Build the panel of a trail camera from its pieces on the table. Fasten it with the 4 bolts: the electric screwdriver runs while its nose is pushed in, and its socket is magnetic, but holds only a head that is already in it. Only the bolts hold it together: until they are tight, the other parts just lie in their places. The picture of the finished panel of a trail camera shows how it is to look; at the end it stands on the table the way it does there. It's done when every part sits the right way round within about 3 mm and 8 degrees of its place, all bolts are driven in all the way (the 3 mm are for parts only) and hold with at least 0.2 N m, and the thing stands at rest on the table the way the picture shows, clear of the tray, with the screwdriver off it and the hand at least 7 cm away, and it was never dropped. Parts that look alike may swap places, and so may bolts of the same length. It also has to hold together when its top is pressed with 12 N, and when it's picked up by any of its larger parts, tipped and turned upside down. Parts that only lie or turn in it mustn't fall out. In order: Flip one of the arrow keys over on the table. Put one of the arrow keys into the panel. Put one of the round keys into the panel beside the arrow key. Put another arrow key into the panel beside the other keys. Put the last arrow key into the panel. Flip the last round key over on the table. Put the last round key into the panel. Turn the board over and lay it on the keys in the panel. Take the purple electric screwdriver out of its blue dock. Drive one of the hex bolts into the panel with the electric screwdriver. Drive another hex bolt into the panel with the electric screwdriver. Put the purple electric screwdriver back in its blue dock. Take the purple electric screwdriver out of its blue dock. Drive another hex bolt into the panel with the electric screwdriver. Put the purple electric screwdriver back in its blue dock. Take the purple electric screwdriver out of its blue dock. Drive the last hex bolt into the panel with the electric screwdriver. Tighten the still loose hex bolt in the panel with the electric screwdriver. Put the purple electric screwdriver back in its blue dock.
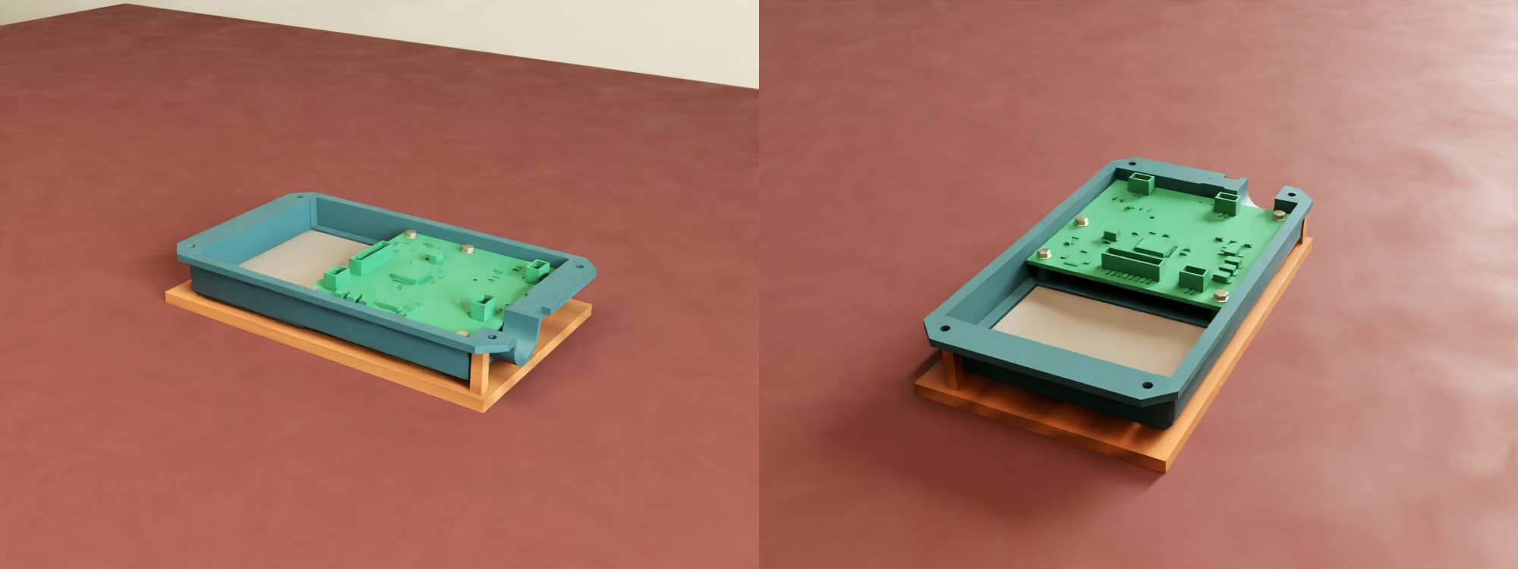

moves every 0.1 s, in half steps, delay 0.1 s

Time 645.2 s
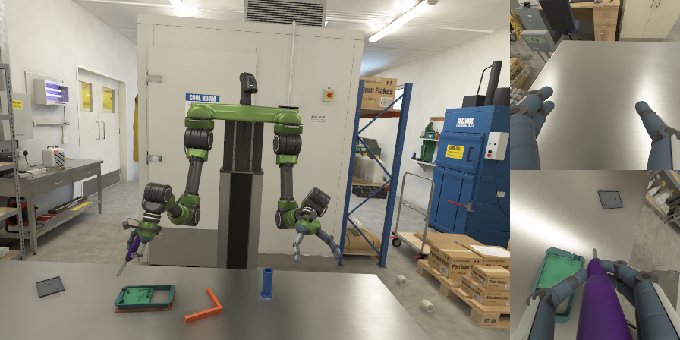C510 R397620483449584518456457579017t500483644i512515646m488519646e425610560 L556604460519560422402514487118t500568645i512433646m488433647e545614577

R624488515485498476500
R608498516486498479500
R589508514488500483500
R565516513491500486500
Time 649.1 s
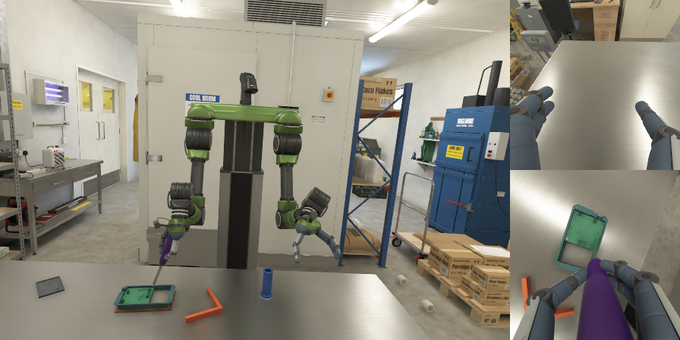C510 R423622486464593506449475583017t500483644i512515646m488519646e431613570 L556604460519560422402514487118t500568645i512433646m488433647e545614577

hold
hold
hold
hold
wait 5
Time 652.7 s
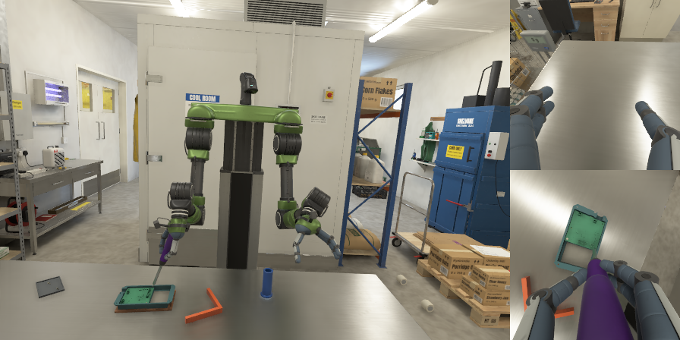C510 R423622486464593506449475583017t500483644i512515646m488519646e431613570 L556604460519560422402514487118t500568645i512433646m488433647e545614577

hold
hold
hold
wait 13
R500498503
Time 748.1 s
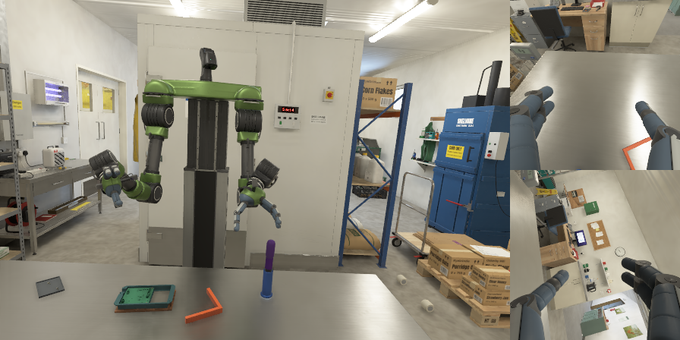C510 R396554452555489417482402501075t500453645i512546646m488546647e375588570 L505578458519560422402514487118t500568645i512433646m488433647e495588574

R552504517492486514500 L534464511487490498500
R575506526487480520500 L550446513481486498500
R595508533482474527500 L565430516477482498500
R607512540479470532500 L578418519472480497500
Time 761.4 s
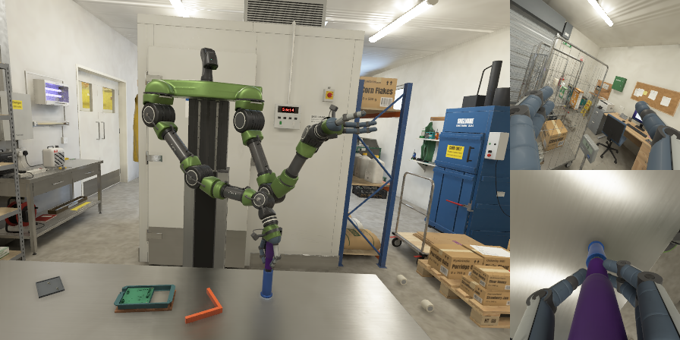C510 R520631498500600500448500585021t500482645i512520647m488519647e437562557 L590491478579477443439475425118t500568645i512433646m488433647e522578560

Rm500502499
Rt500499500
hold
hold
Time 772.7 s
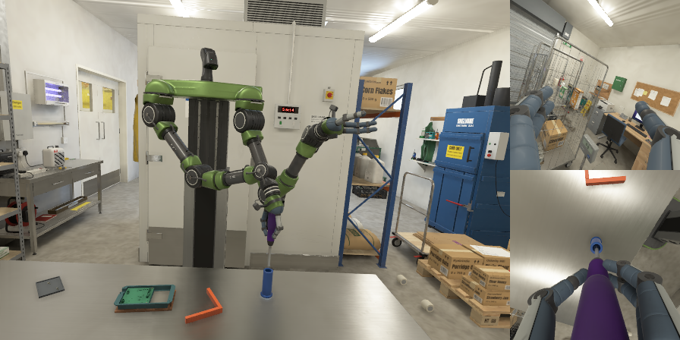C510 R520602498500600500448500585019t500483645i512519646m488520646e438562557 L590491478579477443439475425118t500568645i512433646m488433647e522578560

R444504501500510500500
R418510499500514500500
R398512496500518500500
R382514494500522500500
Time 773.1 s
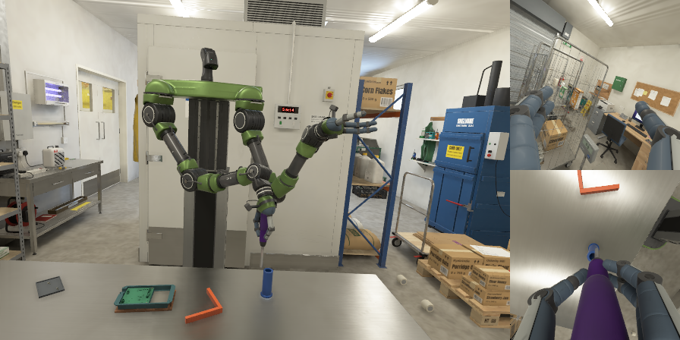C510 R511603497500600500452500588019t500483645i512519646m488520646e432567558 L590491478579477443439475425118t500568645i512433646m488433647e522578560

R374514495500522500500
R370516493500524500500
R369516492499524502500
R368518493500524503500
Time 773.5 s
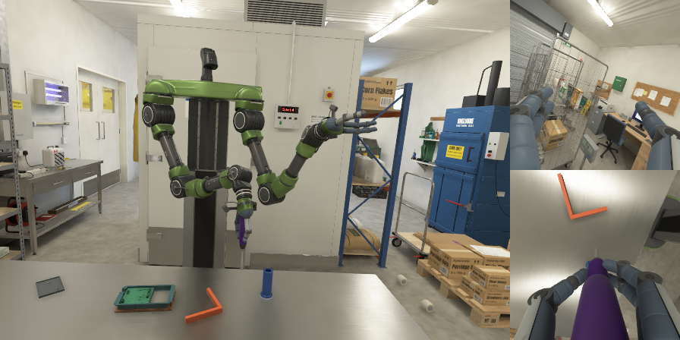C510 R491606495501600500464501593019t500483645i512519646m488520646e420576562 L589491478579477443439475425118t500568645i512433646m488433647e522578560

R368518493499524502500
R368518493500524500500
R367518491500522500500
R366516489500522500500
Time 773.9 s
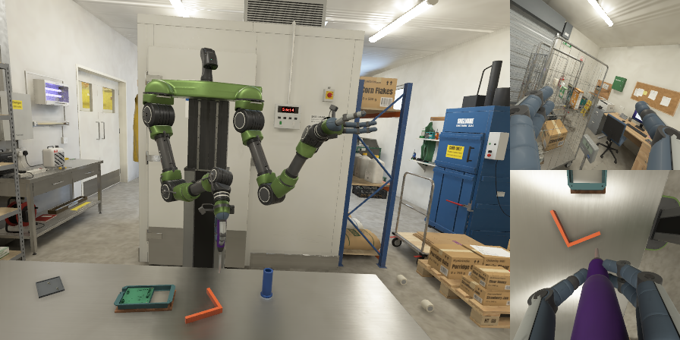C510 R470610494501600499477501597019t500483645i512519646m488520646e407583566 L590491478579477443439475425118t500568645i512433646m488433647e522578560

R364516491500522503500
R363516493500524503500
R363516493499524502500
R365516494500524500500
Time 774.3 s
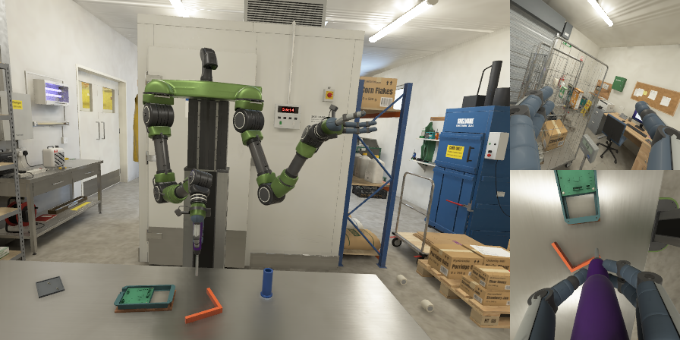C510 R448613491500600499490501599019t500483645i512519646m488520646e396587572 L589491478579477443439475425118t500568645i512433646m488433647e522578560

R368518493500524500500
R370518493499524502500
R372518491499522502500
R384514491499520502500
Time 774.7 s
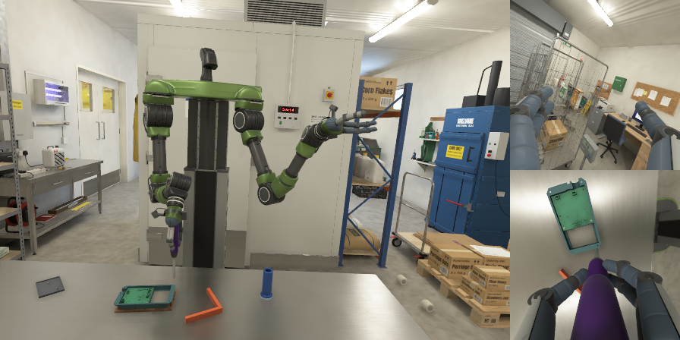C510 R426616490500600499503501600019t500483645i512519646m488520646e387590578 L589491478579477443439475425118t500568645i512433646m488433647e522578560

R400512493500518500500
R425510497499514502500
R447508498499510502500
R468504499
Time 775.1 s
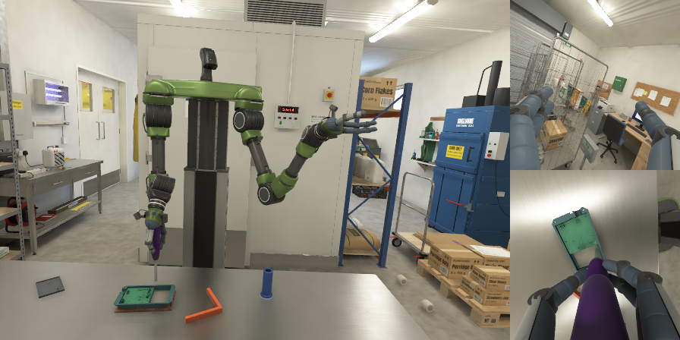C510 R411619488500600499513501599019t500483645i512519646m488520646e383590582 L589491478579477443439475425118t500568645i512433646m488433647e522578560

Ri500474488
R492498501
hold
hold
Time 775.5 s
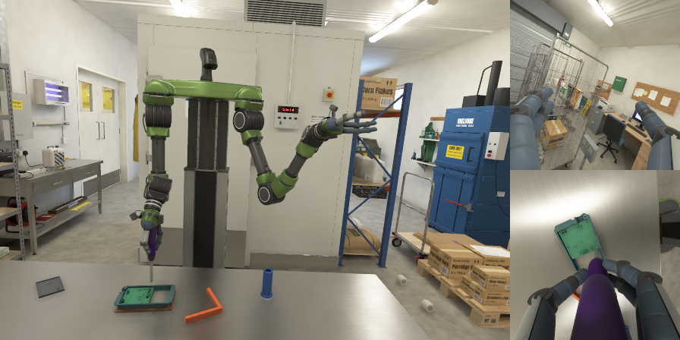C510 R408619488500600499514501599019t500483645i512519646m488520646e382591583 L590491478579477443439475425118t500568645i512433646m488433647e522578560

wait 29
Rt500526487
hold
hold
hold
hold
hold
hold
hold
hold
hold
hold
hold
hold
hold
hold
hold
hold
hold
hold
R500500503
R500506503
R502514504
R502520504
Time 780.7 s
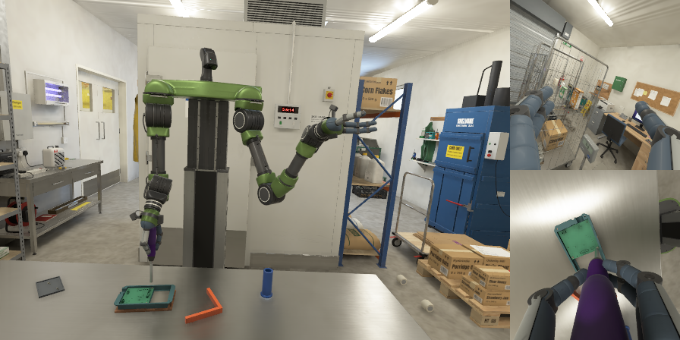C510 R408620488500600499514501599019t500483645i512519646m488520646e382591583 L589491478579477443439475425118t500568645i512433646m488433647e522578560

R500520503m500476489
R500516503
hold
hold
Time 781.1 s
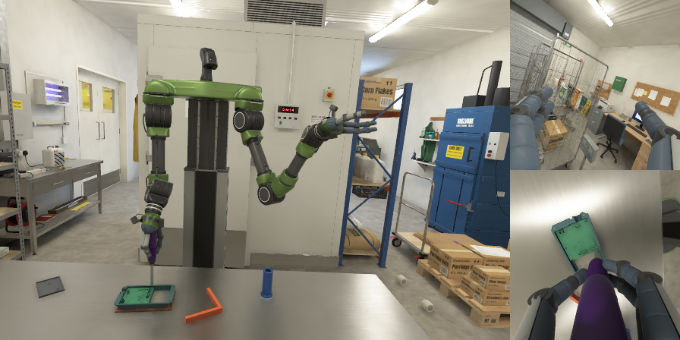C510 R409623488500600499514501599019t500483645i512519646m488520646e382591584 L589491478579477443439475425118t500568645i512433646m488433647e522578560

R498500503
hold
hold
hold
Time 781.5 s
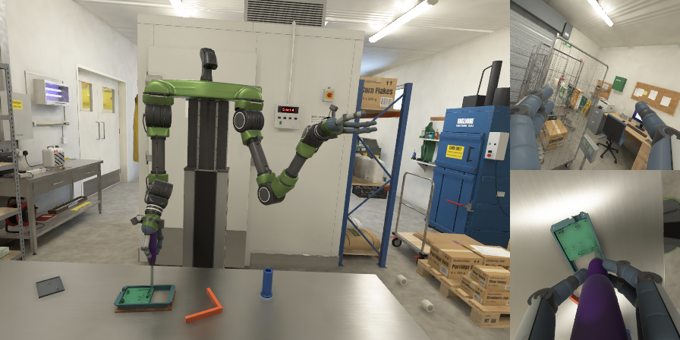C510 R409624488500600499514501599019t500483645i512519646m488520646e382591585 L589491478579477443439475425118t500568645i512433646m488433647e522578560

hold
hold
hold
hold
R499496502
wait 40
R499498502
R499500502
R498502503
R498506503
R498508503
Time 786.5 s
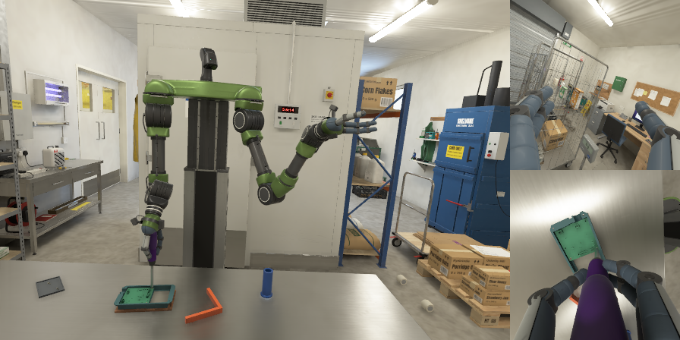C510 R409624488500600499514501599019t500483645i512519646m488520646e382591585 L589491478579477443439475425118t500568645i512433646m488433647e522578560

R498508503
R498506503
hold
hold
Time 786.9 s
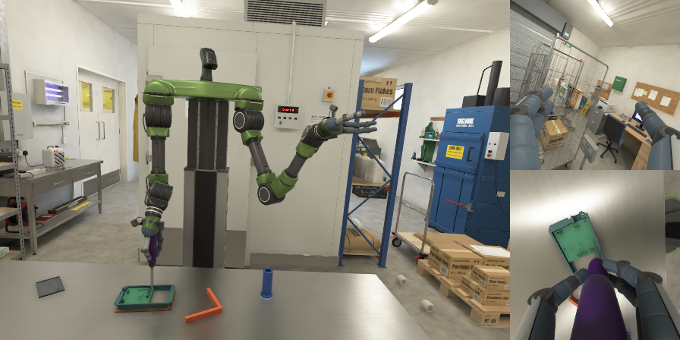C510 R409626488500600499514501599019t500483645i512519646m488520646e381591585 L589491478579477443439475425118t500568645i512433646m488433647e522578560

R499500502
R499498502
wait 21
R498500503
R498502503
R498506503i500473488
R498508503
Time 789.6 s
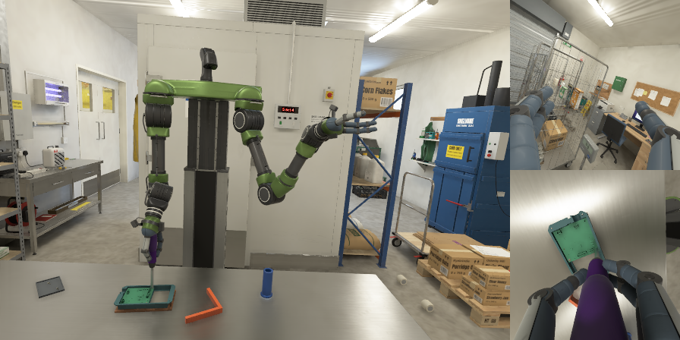C510 R409626488500600499514501599019t500483645i512519646m488520646e381591585 L589491478579477443439475425118t500568645i512433646m488433647e522578560

hold
R496508502
hold
hold
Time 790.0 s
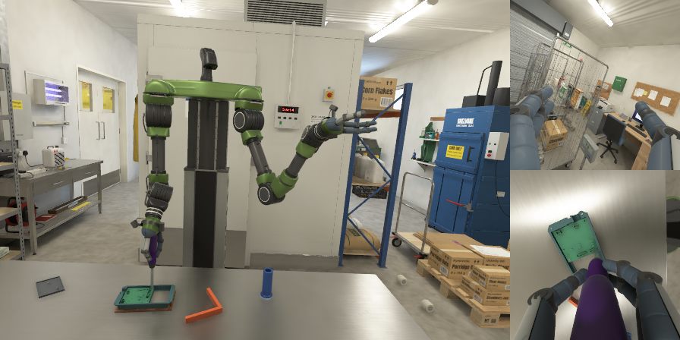C510 R409627488500600498514502599019t500483645i512519646m488519646e381591585 L590491478579477443439475425118t500568645i512433646m488433647e522578560

R499506502i500474488
Rm500475489
R499506502
Ri500476489
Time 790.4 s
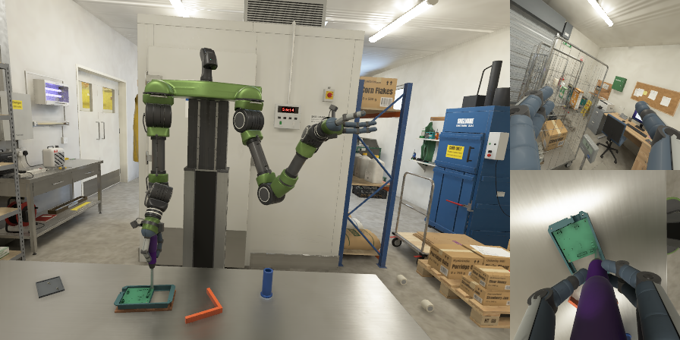C510 R409627488499600499514501599019t500483645i512517646m488520646e381591585 L589491478579477443439475425118t500568645i512433646m488433647e522578560

R498508503
hold
hold
hold
R498508503
hold
hold
hold
hold
R498508503
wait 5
R498510503
hold
hold
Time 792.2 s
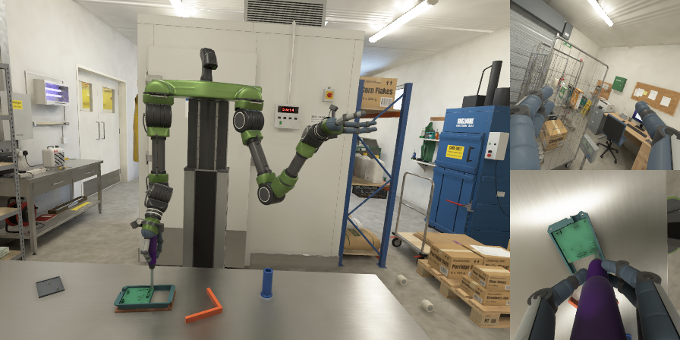C510 R409628488499600499514501599018t500483645i512517646m488520646e381591585 L590491478579477443439475425118t500568645i512433646m488433647e522578560

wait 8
R500508503
R503508502500500503500
R510506503501500508500
R523506500504500518500
R536508499504500528500
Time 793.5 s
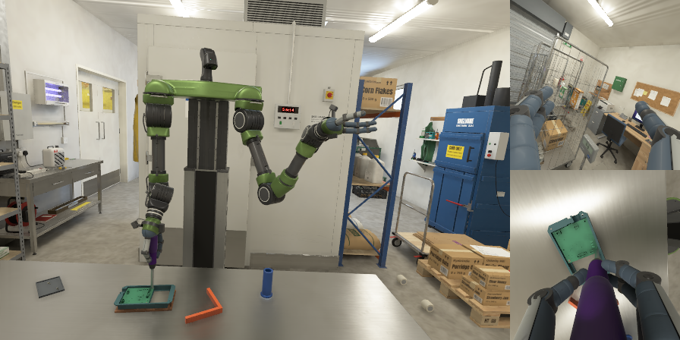C510 R409628488498600499514501599018t500483645i512517646m488520646e382591585 L589491478579477443439475425118t500568645i512433646m488433647e522578560

R545510496505500536500
R551512496504500541500
R552516497506500542500
R552518497504500541500
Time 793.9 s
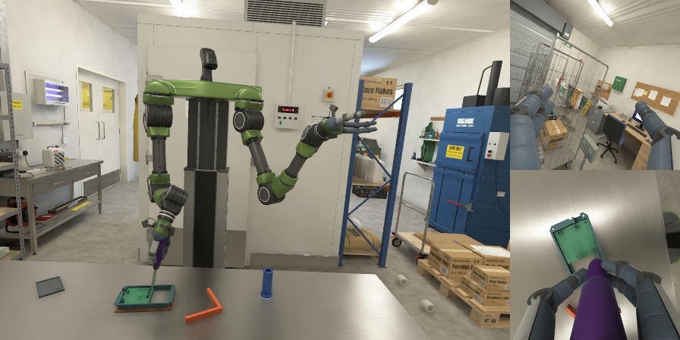C510 R415628487480598501514502599019t500483645i512517646m488520645e387590578 L590491478579477443439475425118t500568645i512433646m488433647e522578560

R550520497504500538500
R542520497503500532500
R528514499503500522500
R514504501500500513500
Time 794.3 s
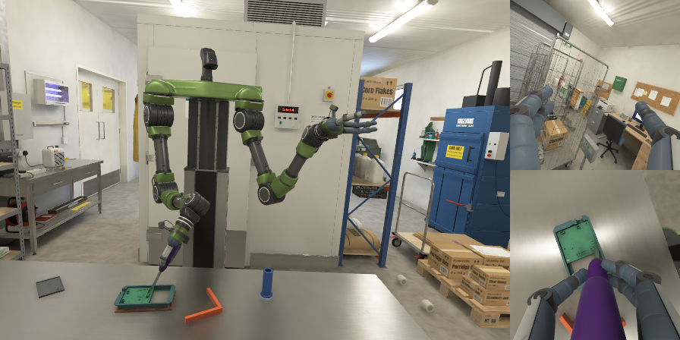C510 R423630486458591504514502599019t500483645i512517646m488520646e396587570 L590491478579477443439475425118t500568645i512433646m488433647e522578560

R506490502
R503478502
R509464502
R514454501
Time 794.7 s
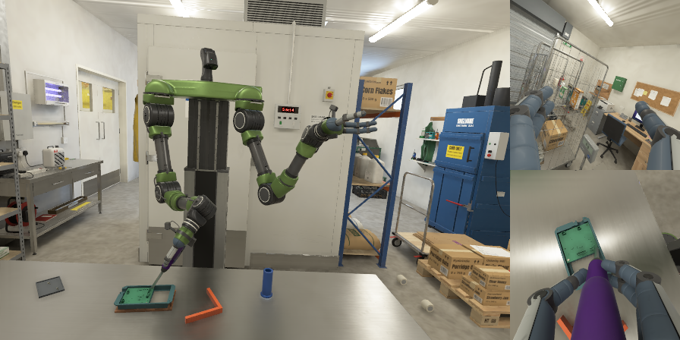C510 R425630486453588504514503599019t500483645i512517646m488520646e399586568 L589491477579477443439475425118t500568645i512433646m488433647e522578560

R517458500
R513468502
R507480500
R502488501
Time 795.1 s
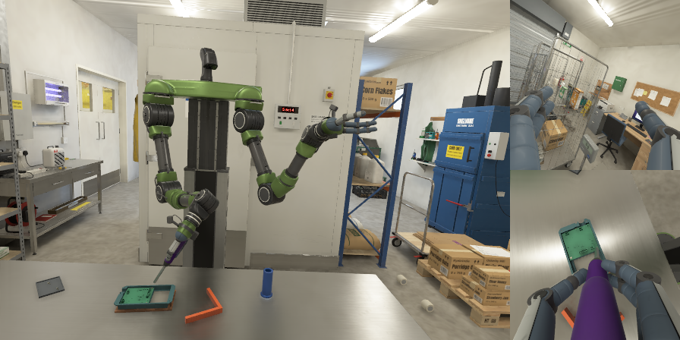C510 R428624486453588504514503599019t500483645i512517646m488520646e400585567 L590491478579477443439475425118t500568645i512433646m488433647e522578560

hold
hold
hold
hold
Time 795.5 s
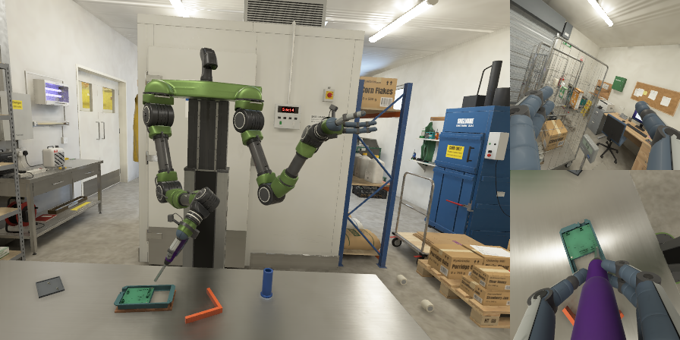C510 R428622486453588504514503599019t500483645i512517646m488520646e401585566 L589491478579477443439475425118t500568645i512433646m488433647e522578560

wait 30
Ri500477489
hold
hold
hold
hold
hold
hold
hold
hold
hold
hold
hold
hold
hold
R500496503
R506496505501500498500
R516494505502496497500
R532488507502492494500
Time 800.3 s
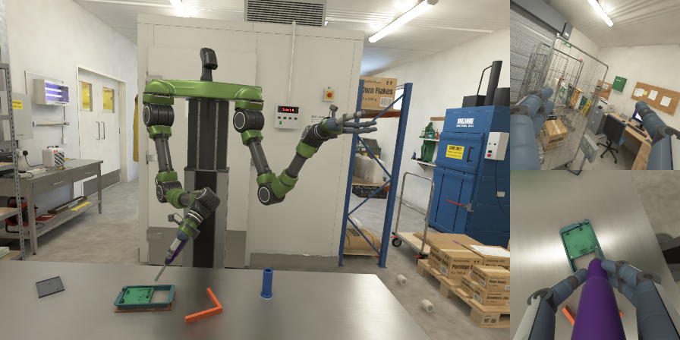C510 R429622486453588504514503599019t500483645i512517646m488520646e401585566 L589491478579477443439475425118t500568645i512433646m488433647e522578560

R551482508502488491500
R573476512502484487500
R589472514502480484500
R602470517503478482500
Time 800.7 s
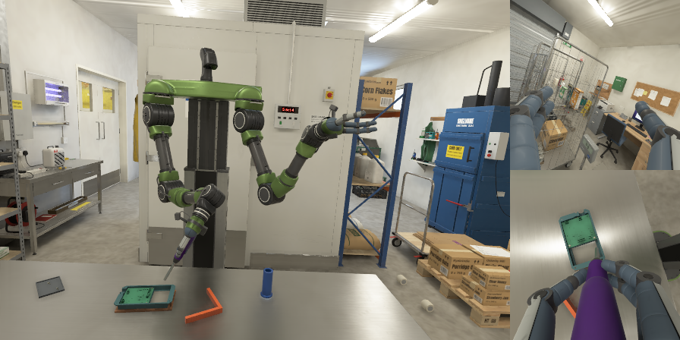C510 R438620487458591502507501600019t500483645i512517646m488520646e403584566 L589491478579477443439475425118t500568645i512433646m488433647e522578560

R608468516504476481500
R614468515504474481500
R615468516506474479500
R618468516506474479500
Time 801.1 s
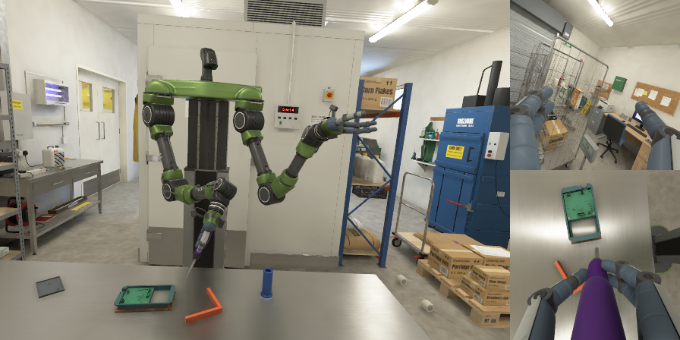C510 R456616490467594499493498600019t500483645i512517646m488520646e409582564 L590491478579477443439475425118t500568645i512433646m488433647e522578560

R620468517504474478500
R620468517504474478500
R617468517504474478500
R617468517503474480500
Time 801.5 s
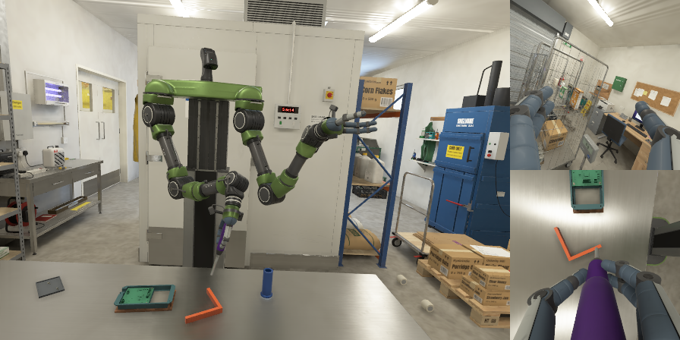C510 R476611492478597498478497598018t500483645i512517646m488520646e417578562 L590491478579477443439475425118t500568645i512433646m488433647e522578560

R614468518503474480500
R614468518506474479500
R614466518506474479500
R611466515506474479500
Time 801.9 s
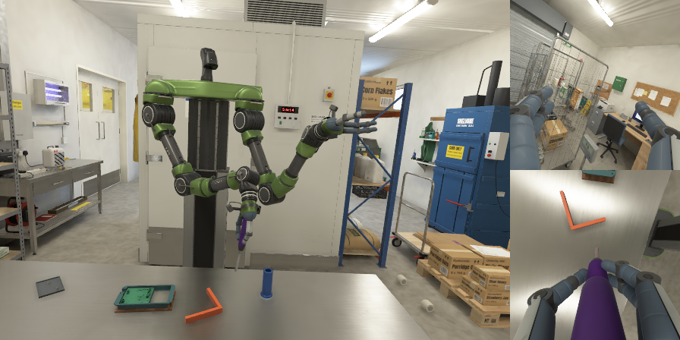C510 R496607495489599498464498593018t500483645i512517646m488520646e425573560 L590491478579477443439475425118t500568645i512433646m488433647e522578560

R605468513503476480500
R592472511503480482500
R577478510502484484500
R556484509501488488500
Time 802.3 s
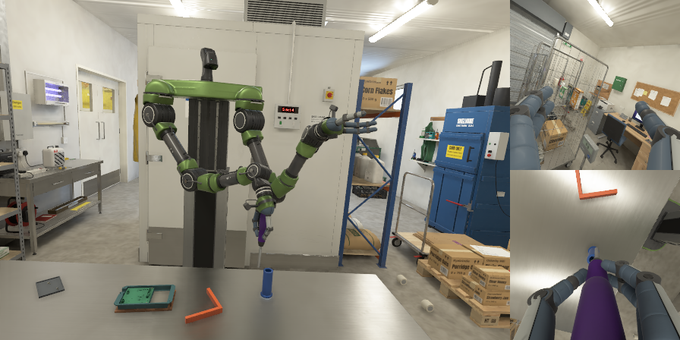C510 R513602497499600499452500588018t500483645i512517646m488520646e433567558 L590491478579477443439475425118t500568645i512433646m488433647e522578560

R535488506500492493500
R516492505
hold
R500496503
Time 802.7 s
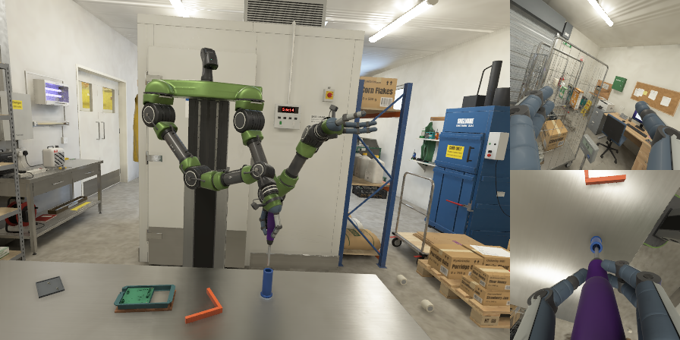C510 R519601498503600500448501585018t500483645i512517646m488520646e436563557 L590491478579477443439475425118t500568645i512433646m488433647e522578560

hold
Ri500477490
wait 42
R498502503t500527486
R496510502
R496528502
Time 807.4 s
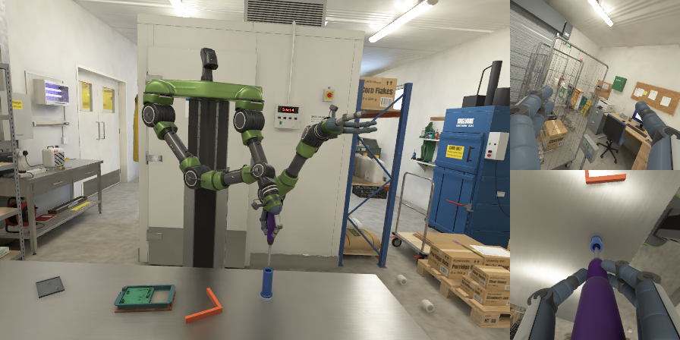C510 R520601498503600500448501585018t500483645i512517646m488520646e436563557 L590491478579477443439475425118t500568645i512433646m488433647e522578560

R496544502
R495560504
R494572505
R496580505
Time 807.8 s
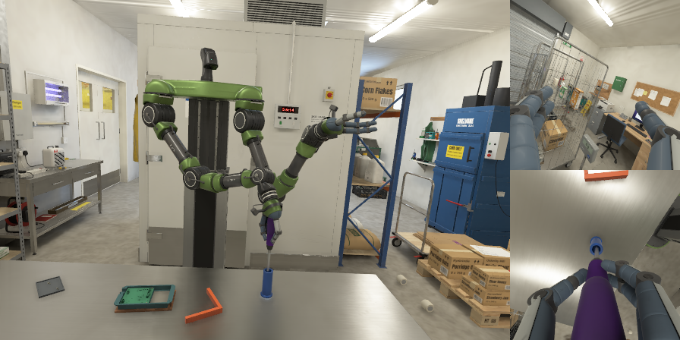C510 R519608498503600500448501585018t500483645i512517646m488520646e435564558 L590491478579477443439475425118t500568645i512433646m488433647e522578560

R499582504
R499574504
R498562503
R498546503
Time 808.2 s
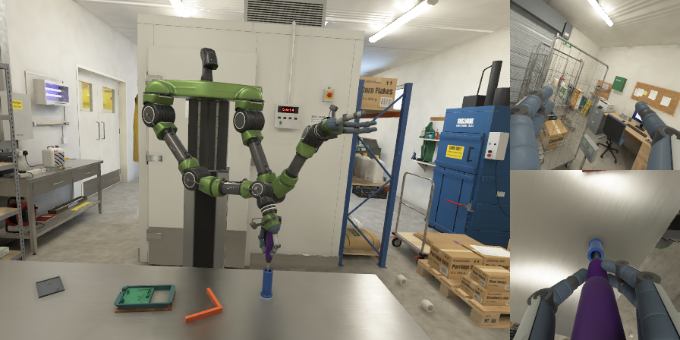C510 R519621498502600500448501585018t500483645i512517646m488520646e435565558 L590491478579477443439475425118t500568645i512433646m488433647e522578560

R499534502
R499524502i500478490
R499520502
R497516500500498500500
